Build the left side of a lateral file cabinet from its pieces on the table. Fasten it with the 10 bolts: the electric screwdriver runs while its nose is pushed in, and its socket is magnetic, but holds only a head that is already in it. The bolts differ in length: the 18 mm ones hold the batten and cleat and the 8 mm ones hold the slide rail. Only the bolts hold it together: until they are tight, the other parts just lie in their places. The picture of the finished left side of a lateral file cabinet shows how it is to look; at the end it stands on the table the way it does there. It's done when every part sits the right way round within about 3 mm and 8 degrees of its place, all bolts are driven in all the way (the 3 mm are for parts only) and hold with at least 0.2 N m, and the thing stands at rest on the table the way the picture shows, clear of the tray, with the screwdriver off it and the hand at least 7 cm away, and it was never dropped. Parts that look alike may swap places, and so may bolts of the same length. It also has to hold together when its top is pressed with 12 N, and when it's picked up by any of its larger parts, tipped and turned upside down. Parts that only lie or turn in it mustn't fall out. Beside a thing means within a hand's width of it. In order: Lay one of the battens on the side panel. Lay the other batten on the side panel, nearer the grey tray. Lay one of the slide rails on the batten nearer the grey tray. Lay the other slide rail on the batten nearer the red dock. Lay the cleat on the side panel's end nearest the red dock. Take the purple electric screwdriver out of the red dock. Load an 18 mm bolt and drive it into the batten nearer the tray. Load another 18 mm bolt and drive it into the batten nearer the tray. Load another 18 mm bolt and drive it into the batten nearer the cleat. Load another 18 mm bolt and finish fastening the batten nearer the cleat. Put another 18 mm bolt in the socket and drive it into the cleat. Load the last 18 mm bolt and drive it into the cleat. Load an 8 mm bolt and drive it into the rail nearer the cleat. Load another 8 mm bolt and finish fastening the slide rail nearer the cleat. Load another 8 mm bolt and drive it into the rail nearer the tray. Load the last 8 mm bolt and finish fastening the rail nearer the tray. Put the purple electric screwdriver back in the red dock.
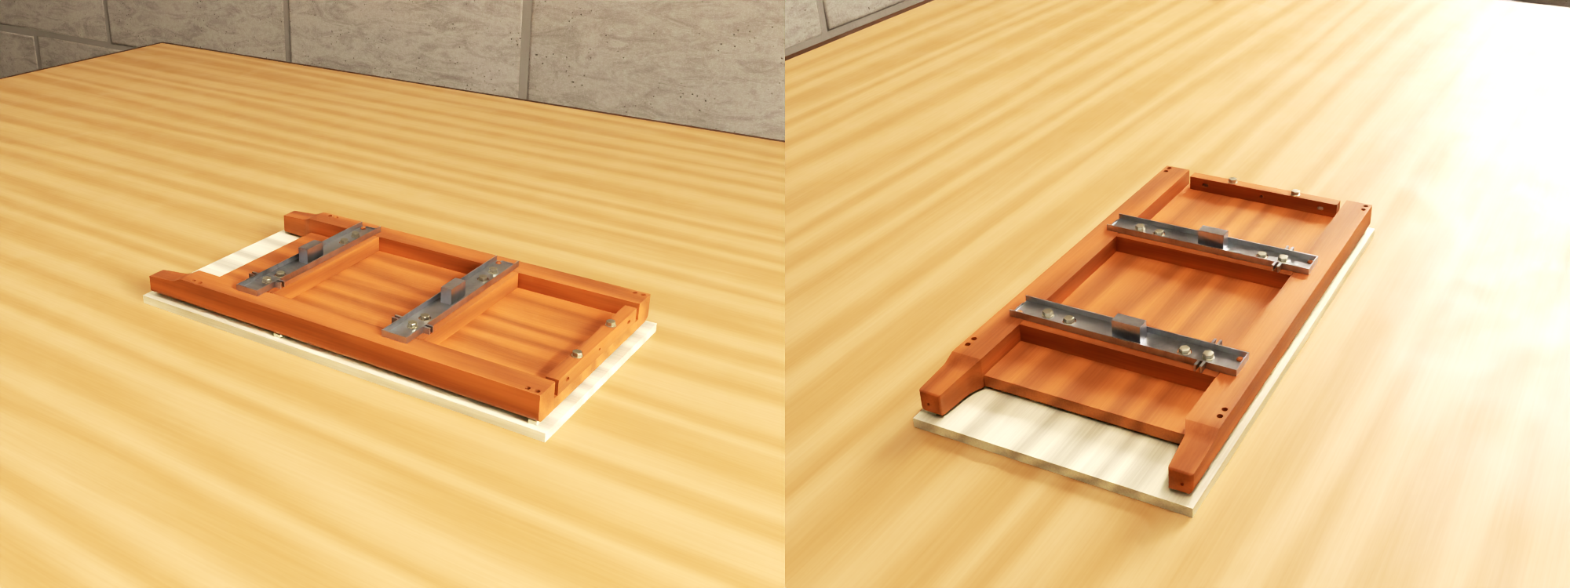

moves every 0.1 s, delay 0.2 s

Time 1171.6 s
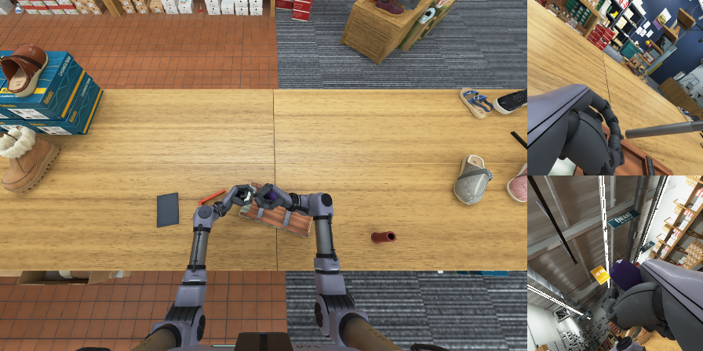C569 R491649286416482448462452579000t535564602i521539566m505538566r489534562l474531559e546654214 L489699308597526503507484401000t516460608i521450609m505456566r488458558l473461553e447654208 E500569

Ri497507493m504509492r503508492l501510488 L501500498505484495500
Ri497507493m504509492r503508492l501510488 L500501498505485495500
Ri497507493m504509492r503508492l501510488
Ri497507493m504509492r503508492l501510488
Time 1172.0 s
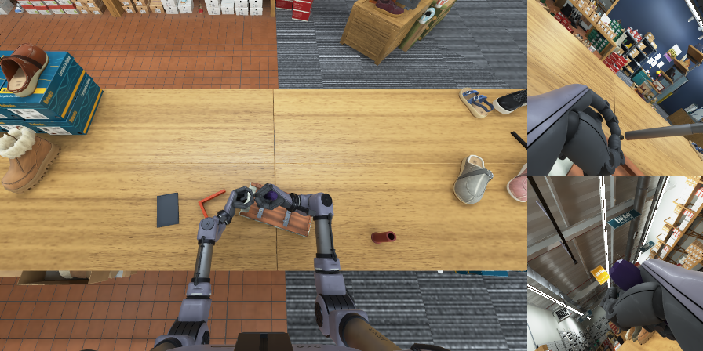C569 R491649286416482448462452579000t535564602i521539566m505538566r489534562l474531559e546654214 L489699308594518528530490405000t516460608i521450609m505456566r488458558l473461553e450653199 E500569

Ri497507493m504509492r503508492l501510488 L500500502500500500500
Ri497507493m504509492r503508492l501510488
Ri497507493m504509492r503508492l501510488
Ri497507493m504509491r503508492l501510488
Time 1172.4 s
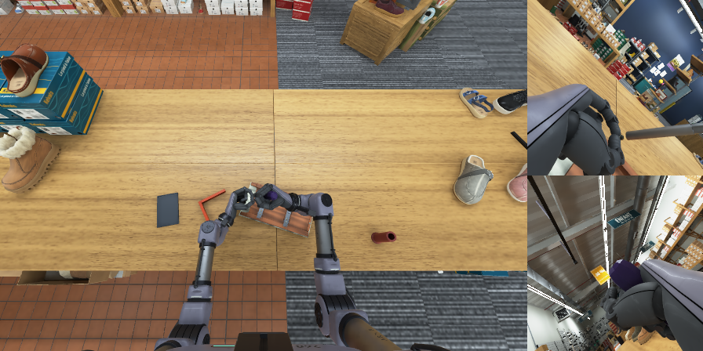C569 R491649286416482448462452579000t535564602i521539566m505538566r489534562l474531559e546654214 L489699309593516532534491406000t516460608i521450609m505456566r488458558l473461553e451653198 E500569

Ri497507493m504509491r503508492l501510488 L500499500
Ri497507493m504509492r503508492l501510488
Ri497507493m504509492r503508492l501510488
Ri497507493m504509492r503508492l501510488
Ri497507493m504509492r503508492l501510488
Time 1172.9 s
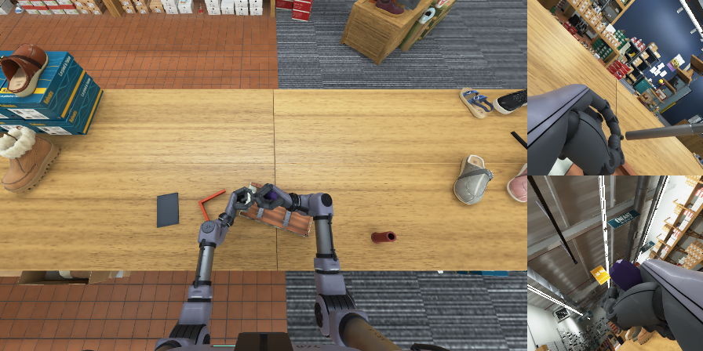C569 R491650286416482448462452579000t535564602i521539566m505538566r489534562l474531559e546654214 L489699309593516532534491406000t516460608i521450609m505456566r488458558l473461553e451653198 E500569

Ri497507493m504509492r503508492l501510488
Ri497507493m504509492r503508492l501510488
Ri497507493m504509492r503508492l501510488
Ri497507493m504509492r503508492l501510488
Ri497507493m504509491r503508492l501510488
Ri497507493m504509491r503508492l501510488
Ri497507493m504509492r503508492l501510488
Ri497507493m504509492r503508492l501510488 Lt500497499
Ri497507493m504509492r503508492l501510488
Ri497507493m504509492r503508492l501510488
Ri497507493m504509492r503508492l501510488
Ri497507493m504509492r503508492l501510488
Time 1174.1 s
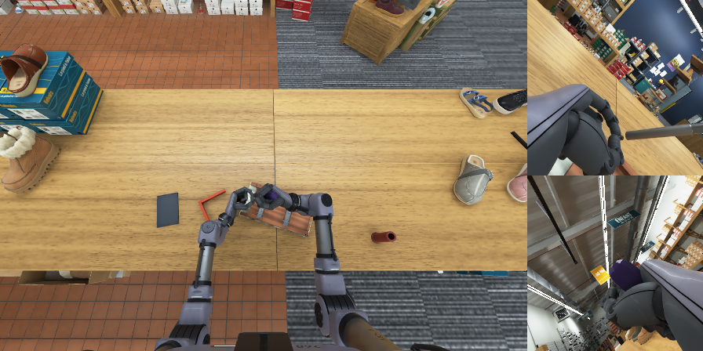C569 R491650286416482448462452579000t535564602i521539566m505538566r489534562l474531559e546654214 L489699309593516532534491406000t515460608i521450609m505456566r488458558l473461553e451653198 E500569

Ri497507493m504509492r503508492l501510488
Ri497507493m504509492r503508492l501510488
Ri497507493m504509491r503508492l501510488
Ri497507493m504509491r503508492l501510488 L501501502
Ri497507493m504509492r503508492l501510488 L502501504500500501500
Ri497507493m504509492r503508492l501510488 L501499503
Ri497507493m504509492r503508492l501510488 L500498500
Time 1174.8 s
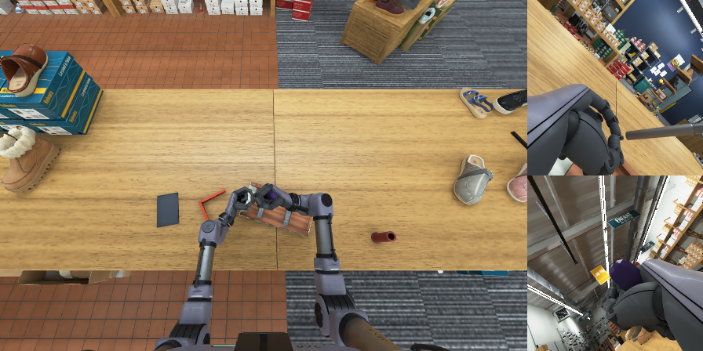C569 R491650286416482448462452579000t535564602i521539566m505538566r489534562l474531559e546654214 L490699309593516532534491406000t515460608i521450609m505456566r488458558l473461553e451653198 E500569

Ri497507493m504509492r503508492l501510488 L500498499
Ri497507493m504509492r503508492l501510488 L501497499
Ri497507493m504509492r503508492l501510488
Ri497507493m504509492r503508492l501510488 L501498500
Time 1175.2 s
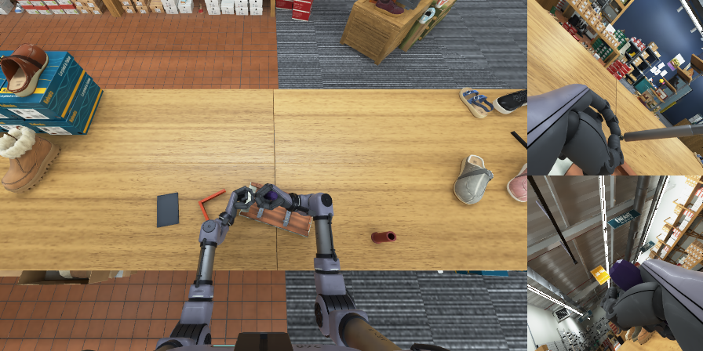C569 R488647281417482448461452579000t535564602i521539566m505538566r489534562l474531559e544651209 L487696304593517533534492406000t515460608i521450609m505456566r488458558l473461553e450650193 E500569

Ri497507493m504509492r503509492l501510488
Ri497507493m504509491r503509492l501510488 L501499500
Ri497507493m504509491r503508492l501510488
Ri497507493m504509491r503508492l501510488
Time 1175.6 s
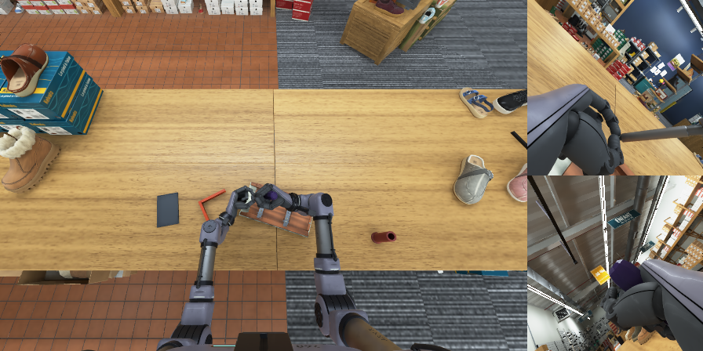C569 R491649286416482448462452579000t535564602i521539566m505538566r489534562l474531559e546654214 L490698309593517532534491406000t515460608i521450609m505456566r488458558l473461553e453653198 E500569

Ri497507493m504509492r503508492l501510488 Li500503498
Ri497507493m504509492r503508492l501510488
Ri497507493m504509492r503508492l501510488
Ri497507493m504509492r503508492l501510488
Ri497507493m504509492r503508492l501510488
Ri497507493m504509492r503508492l501510488 L500499500499504501500
Ri497507493m504509491r503508492l501510488 L500499501497510503500
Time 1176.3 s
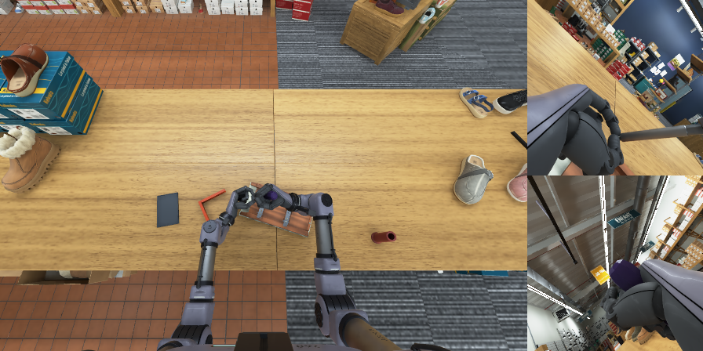C569 R491650286416482448462452579000t535564602i521539566m505538566r489534562l474531559e546654214 L490698309593517532534492406000t515460608i521450609m505456566r488458558l473461553e453653198 E500569

Ri497507493m504509491r503508492l501510488 L500498502496513504500
Ri497507493m504509491r503508492l501510488 L500498502496513504500t502497498
Ri497507493m504509492r503508492l501510488 L500499501496513504500
Ri497507493m504509492r503508492l501510488 L500500502495514504500
